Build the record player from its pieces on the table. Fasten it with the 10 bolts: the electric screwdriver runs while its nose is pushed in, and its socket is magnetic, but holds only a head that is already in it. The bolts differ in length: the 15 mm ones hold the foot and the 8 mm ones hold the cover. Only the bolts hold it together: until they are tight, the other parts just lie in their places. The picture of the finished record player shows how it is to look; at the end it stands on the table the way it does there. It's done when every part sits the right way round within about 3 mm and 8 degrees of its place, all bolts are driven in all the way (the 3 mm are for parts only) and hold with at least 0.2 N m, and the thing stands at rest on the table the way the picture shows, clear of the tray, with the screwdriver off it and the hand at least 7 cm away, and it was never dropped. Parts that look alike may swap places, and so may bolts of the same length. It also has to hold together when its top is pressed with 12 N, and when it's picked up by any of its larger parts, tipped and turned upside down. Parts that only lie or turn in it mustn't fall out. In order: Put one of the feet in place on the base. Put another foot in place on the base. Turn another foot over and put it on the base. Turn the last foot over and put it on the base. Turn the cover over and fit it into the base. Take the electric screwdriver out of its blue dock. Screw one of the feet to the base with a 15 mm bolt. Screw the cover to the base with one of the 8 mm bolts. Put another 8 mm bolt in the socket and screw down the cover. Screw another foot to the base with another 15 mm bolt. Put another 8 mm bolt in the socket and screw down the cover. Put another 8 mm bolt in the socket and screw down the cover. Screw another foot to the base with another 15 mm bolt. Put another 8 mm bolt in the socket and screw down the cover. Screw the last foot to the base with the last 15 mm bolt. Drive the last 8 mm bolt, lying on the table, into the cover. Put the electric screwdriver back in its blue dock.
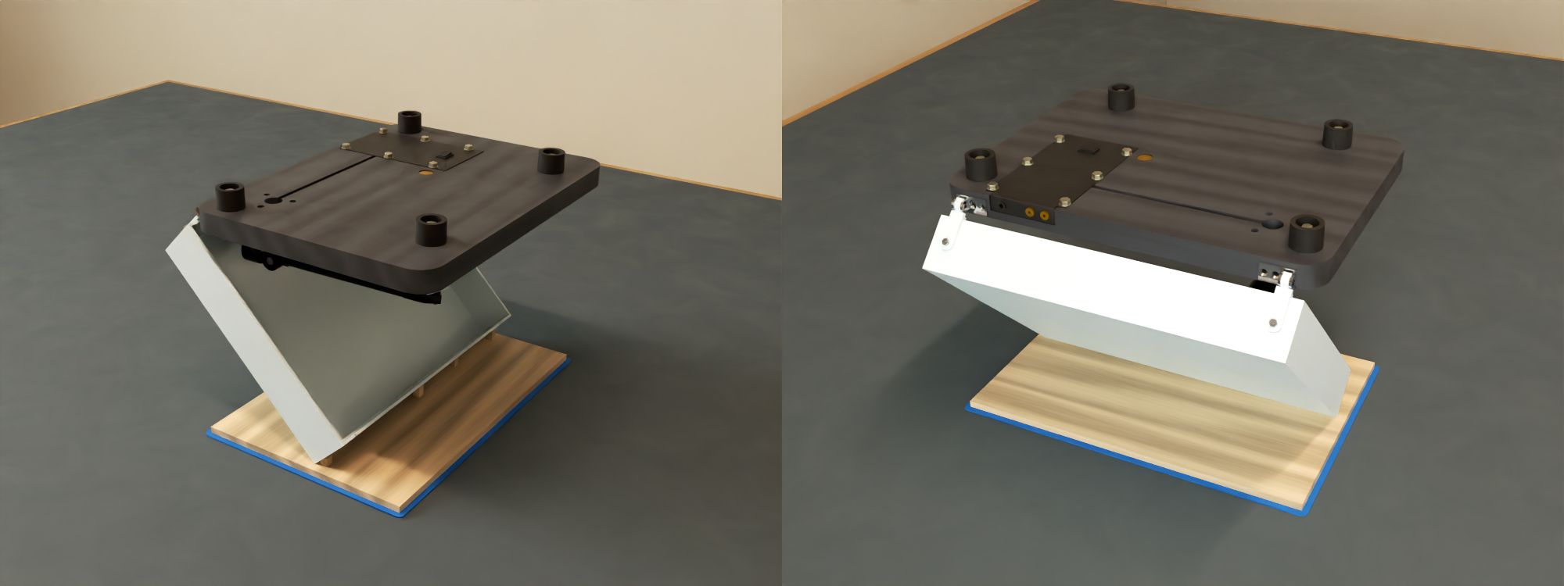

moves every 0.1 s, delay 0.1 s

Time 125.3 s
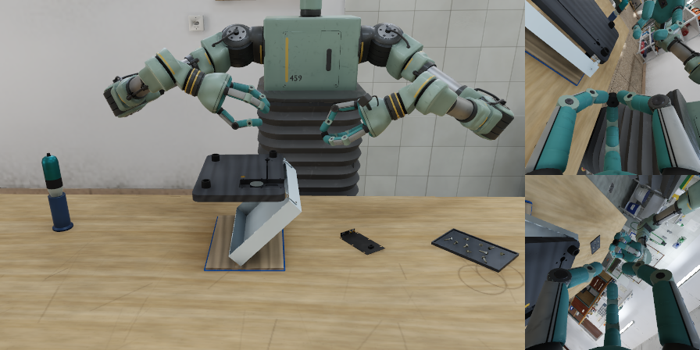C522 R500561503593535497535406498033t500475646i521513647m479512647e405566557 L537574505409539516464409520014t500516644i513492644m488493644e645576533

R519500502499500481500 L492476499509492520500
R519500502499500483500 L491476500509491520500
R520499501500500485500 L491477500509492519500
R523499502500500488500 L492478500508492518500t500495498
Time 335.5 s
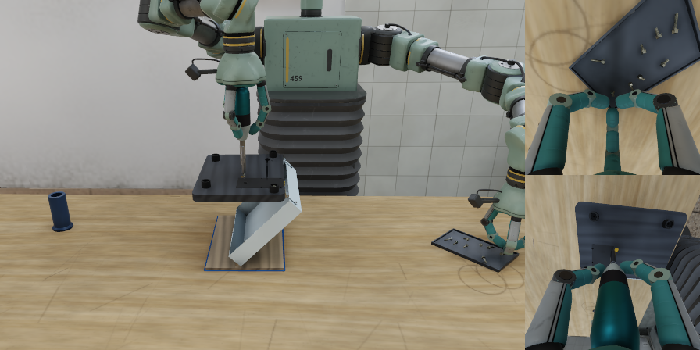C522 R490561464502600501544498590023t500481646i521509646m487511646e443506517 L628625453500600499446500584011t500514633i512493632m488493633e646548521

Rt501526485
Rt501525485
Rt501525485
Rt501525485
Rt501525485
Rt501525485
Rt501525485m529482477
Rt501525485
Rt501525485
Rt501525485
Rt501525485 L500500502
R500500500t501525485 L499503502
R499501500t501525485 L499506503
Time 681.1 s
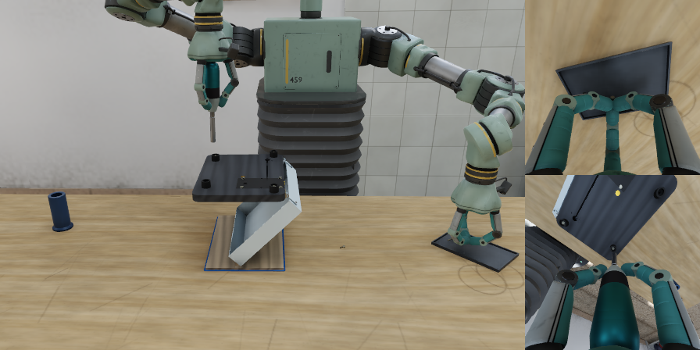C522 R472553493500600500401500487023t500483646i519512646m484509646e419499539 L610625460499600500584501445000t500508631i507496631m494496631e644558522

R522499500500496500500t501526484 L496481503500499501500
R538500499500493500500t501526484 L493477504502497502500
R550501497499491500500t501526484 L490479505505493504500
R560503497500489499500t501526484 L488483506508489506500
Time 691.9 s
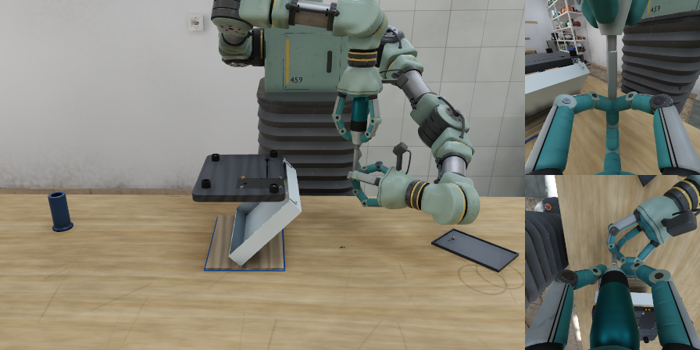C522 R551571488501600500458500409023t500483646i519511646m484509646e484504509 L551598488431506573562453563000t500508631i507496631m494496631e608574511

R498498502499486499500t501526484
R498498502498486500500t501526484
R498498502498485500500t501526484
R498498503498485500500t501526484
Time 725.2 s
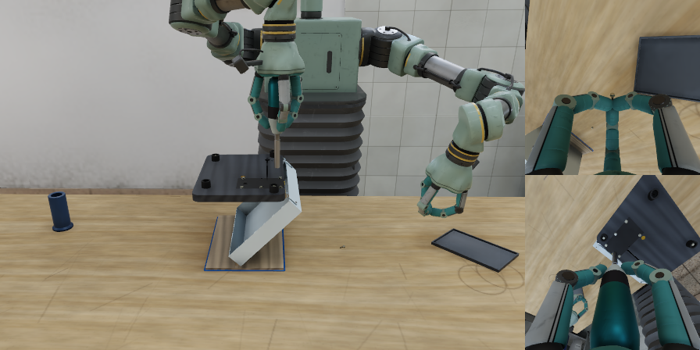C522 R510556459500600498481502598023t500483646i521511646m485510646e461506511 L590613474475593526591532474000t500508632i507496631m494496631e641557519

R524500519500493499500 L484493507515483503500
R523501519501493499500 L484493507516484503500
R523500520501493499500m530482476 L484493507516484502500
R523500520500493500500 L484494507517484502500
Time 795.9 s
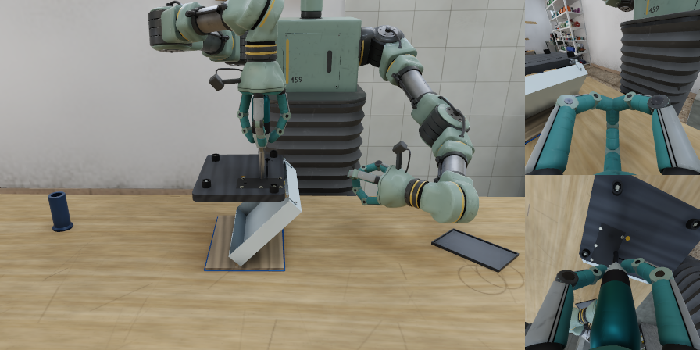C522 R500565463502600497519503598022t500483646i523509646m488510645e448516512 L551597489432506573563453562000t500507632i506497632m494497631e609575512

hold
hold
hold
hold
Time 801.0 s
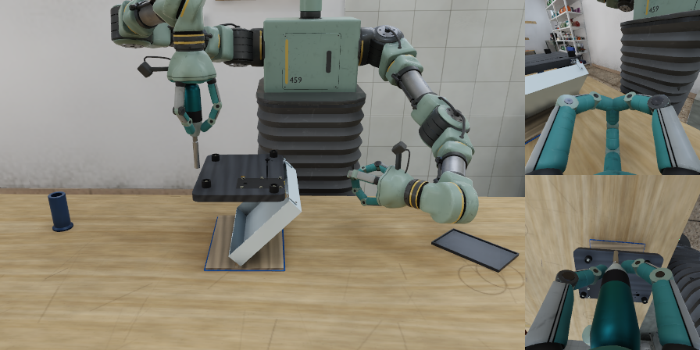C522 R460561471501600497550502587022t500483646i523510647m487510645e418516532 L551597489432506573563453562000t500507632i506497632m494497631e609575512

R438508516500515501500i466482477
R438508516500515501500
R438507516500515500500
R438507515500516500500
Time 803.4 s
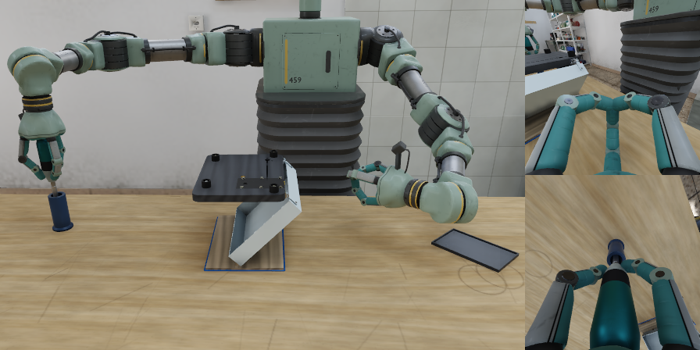C522 R375596490498600497595503533022t500483646i523509647m488510645e397534560 L551597489432506573563453562000t500507632i506497632m494497631e609575512

hold
R502497502t500525485i465482476
hold
hold
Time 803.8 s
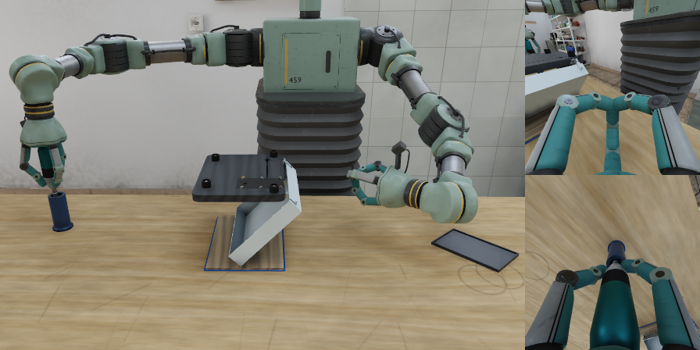C522 R376598490498600497595503533022t500484646i523509647m488510645e397535561 L551597489432506573563453562000t500507632i506497632m494497631e609575512

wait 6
R502498501
R502502501
R502506501
R502508501m528484477
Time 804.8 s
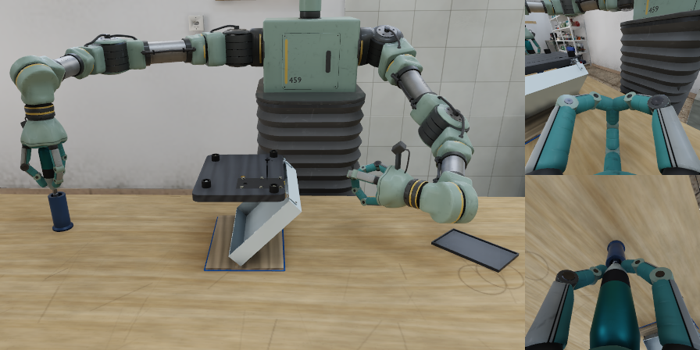C522 R376599490498600497595503533022t500484646i523509647m488510645e397535560 L551597489432506573563453562000t500507632i506497632m494497631e609575512

R502508501
R502508501
R501507501
R501504501
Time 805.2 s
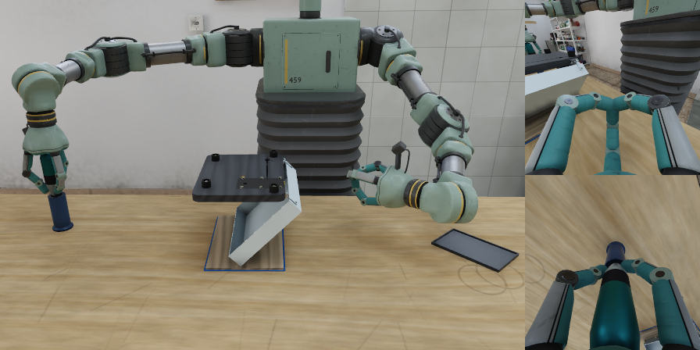C522 R376603490498600497594503533022t500484646i523509647m488510645e397537560 L551597489432506573563453562000t500507632i506497632m494497631e609575512

hold
R501499502500501500500
hold
hold
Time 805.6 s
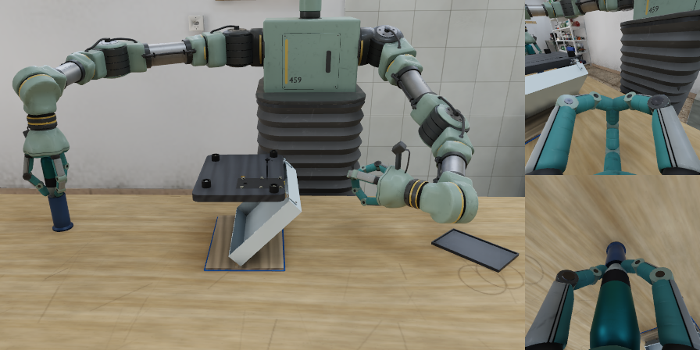C522 R376604490499600497595502532022t500484646i523509647m488510645e397537560 L551597489432506573563453562000t500507632i506497632m494497631e609575512

Rt500524485i466483477
Rt500523486i468483479m526485479
Rt500522487i469484480m525486481
Rt500519490i472486484m522488485
Rt500517491i475488486m519489487
Rt500513494i480490490m515492491
R501498502t500509495i485492493m511494493
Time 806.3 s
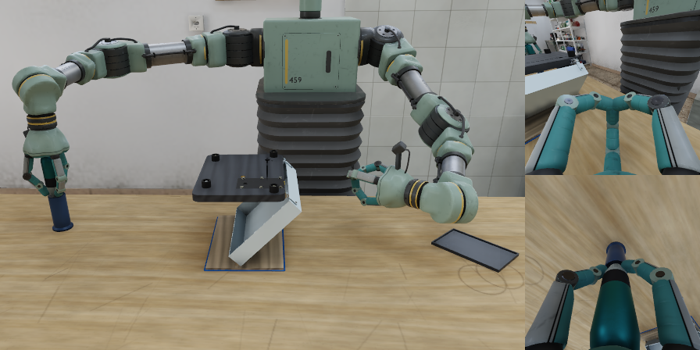C522 R376604490499600497595502532023t500483646i523510647m487510646e397537560 L551597489432506573563453562000t500507632i506497632m494497631e609575512

Rt500504498i493496497m505497497
Rt500500499i500499500m501500500
Rt500499500i502500500m500501500
R501499502t500501500i500499500m501500500
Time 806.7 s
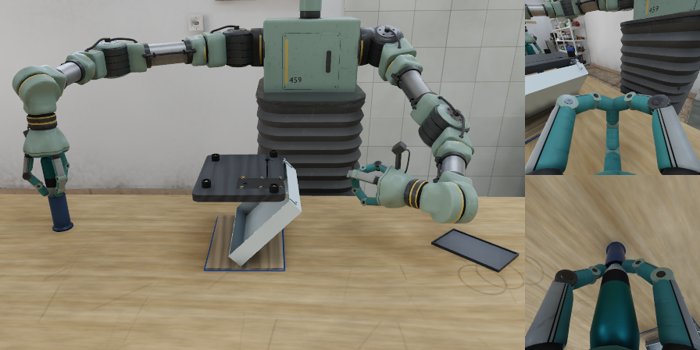C522 R376604490499600497595502532027t500481647i525511647m485511647e397537560 L551597489432506573563453562000t500507632i506497632m494497631e609575512

Rt500500499i501500499m500500499
hold
R501497501t500488499i508506499m491505499
R502496501t500485500i507506500m489505499
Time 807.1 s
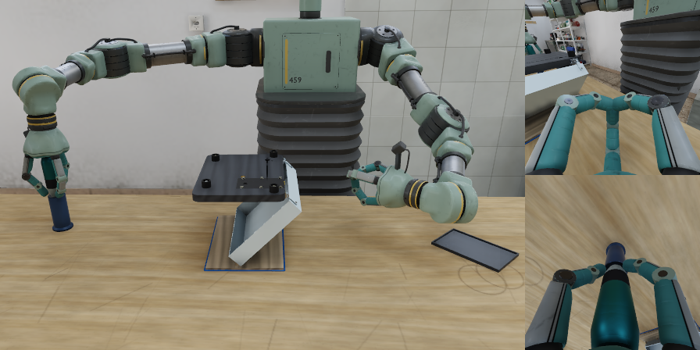C522 R376604490499600497595502532032t500478646i527512646m482513646e397537560 L551597489432506573563453562000t500507632i506497632m494497631e609575512

R502494501i506506500m487506499
R502492501t500487500i509508500m486506500
R501485501t500487500i512509500m486507501
R501477501i508506500
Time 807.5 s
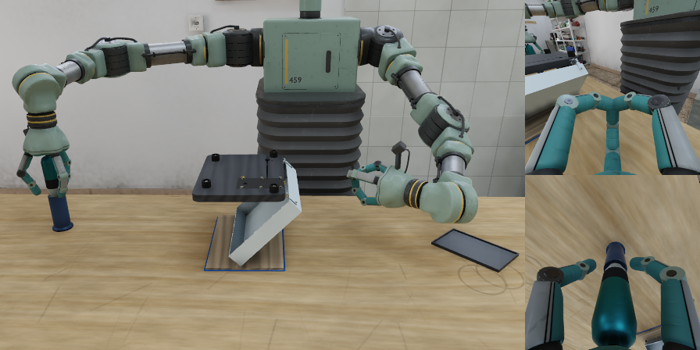C522 R376602490499600497595502532065t500460646i537521647m466520646e397536560 L551597489432506573563453562000t500507632i506497632m494497631e609575512

R501465500i503502500
R501455501
R501448500
R502446500
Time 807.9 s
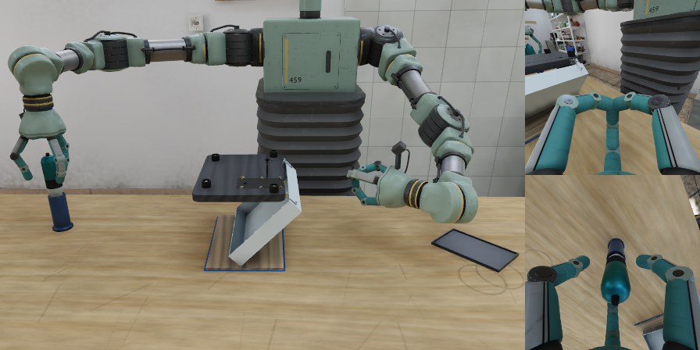C522 R376589490498600497595503532076t500455646i540523647m461523647e397531561 L551597489432506573563453562000t500507632i506497632m494497631e609575512

R502453500
R502462501
R501476502500500500500
hold
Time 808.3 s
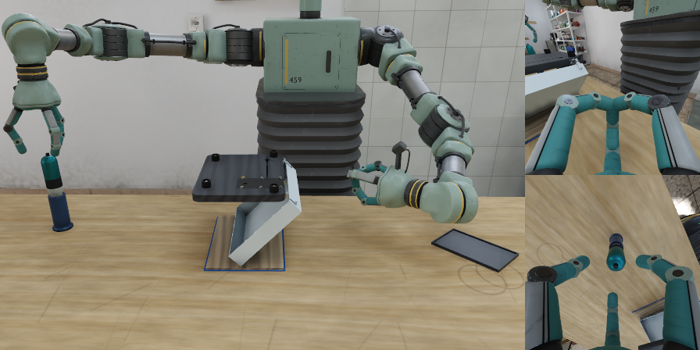C522 R376575490499600497595502532076t500455646i540523647m461523647e398525559 L551597489432506573563453562000t500507632i506497632m494497631e609575512

hold
R502498501
hold
hold
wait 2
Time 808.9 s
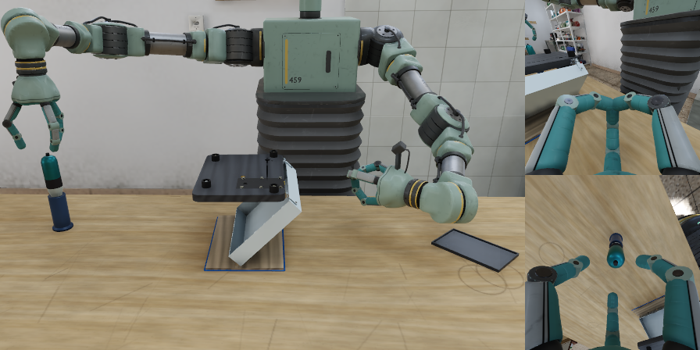C522 R376574490499600497595502532076t500455646i540523647m461523647e398525559 L551597489432506573563453562000t500507632i506497632m494497631e609575512

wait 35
L501496502m506503496
L502491501t500500498i498501497m502501497
L503484500t500503500i502499500m499499500
L504480499t500514502i512493501m489493501
L504478499t500505501i505496501m495497502
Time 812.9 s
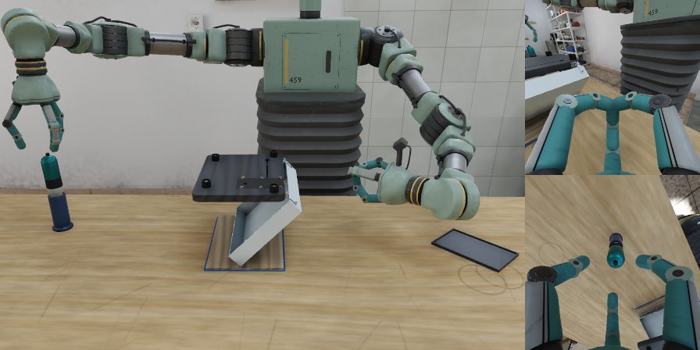C522 R376574490499600497595502532076t500455646i540523647m461523647e398525559 L551594488432506573563453562005t500511632i509496632m492495631e610573511

L504478499t500511500i511493501m489494501
L504480500t500514500i514492501m486492501
L503486501t500519504i520489507m481489507
Lt500516506i515491507
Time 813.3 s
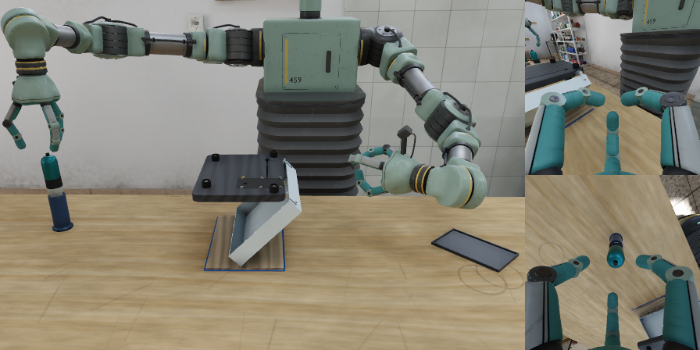C522 R376574490499600497595502532076t500455646i540523647m461523647e398525559 L553587487432506573563453562039t500528634i524487634m476487634e613571511

Lt500509505
hold
hold
Lt500501501
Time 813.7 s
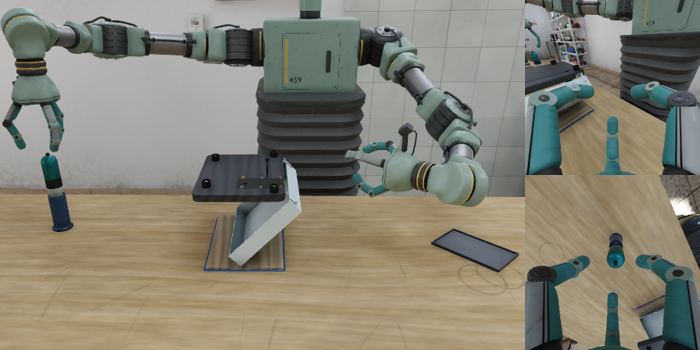C522 R376574490499600497595502532076t500455646i540523647m461523647e398525559 L553587487432506573563453562059t500537639i532481640m468482640e613571511

Lt500500499
hold
Lt500501500
Lt500501501
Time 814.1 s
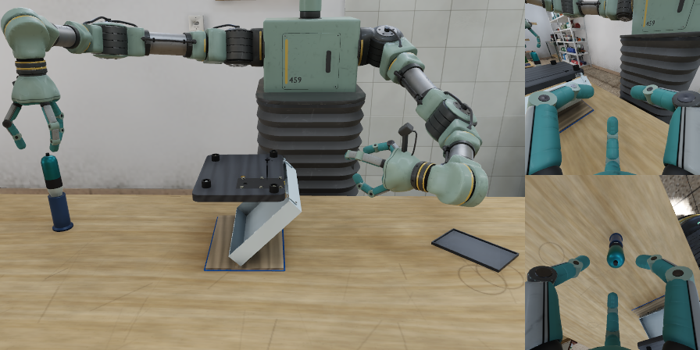C522 R376574490499600497595502532076t500455646i540523647m461523647e398525559 L553587487432506573563453562059t500537638i532481640m468482640e613571511

hold
hold
hold
hold
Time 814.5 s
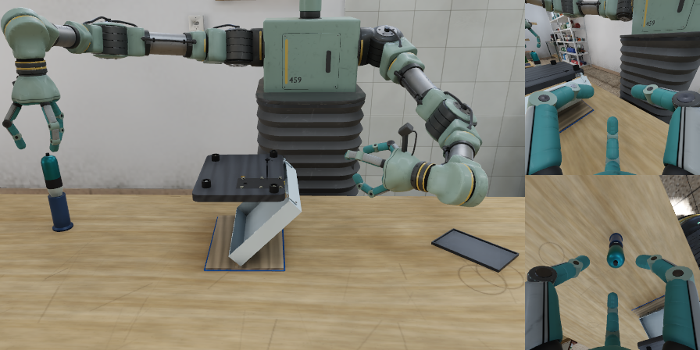C522 R376574490499600497595502532076t500455646i540523647m461523647e398525559 L553587487432506573563453562059t500538639i532481640m468482640e613571511

hold
hold
hold
hold
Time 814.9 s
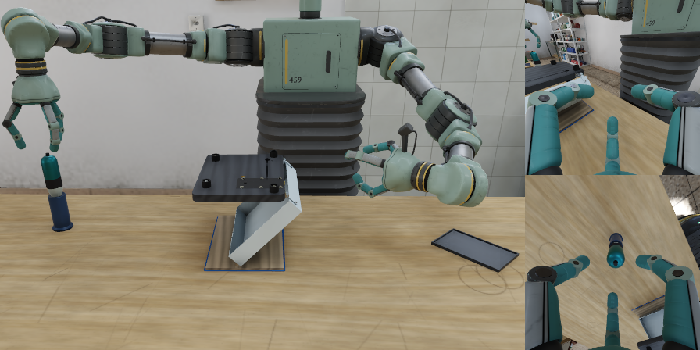C522 R376574490499600497595502532076t500455646i540523647m461523647e398525559 L553587487432506573563453562059t500538639i532481640m468482640e613571511

done
